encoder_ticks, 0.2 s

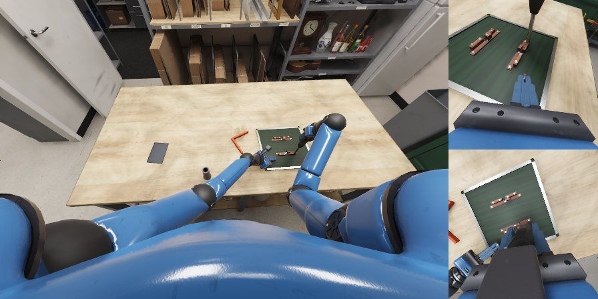R joints 32 20 101 8 -102 -19, 539 -464 175, 34 -6 -94, -17 -99 0, 37. L joints -44 30 43 56 -30 111, 493 -318 35, 25 -81 -53, -96 -28 -2, 2. Torso joints 678. Base. Camera 97 -4 829, 52 -3 -86, -6 -100 0
2408,2276,3194,2135,888,1829,37,1542,2384,2536,2685,1712,3309,2,678,0,0,2048

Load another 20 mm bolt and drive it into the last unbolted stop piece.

2408,2273,3188,2134,896,1828,27,1540,2399,2494,2719,1729,3278,0,678,0,0,2048
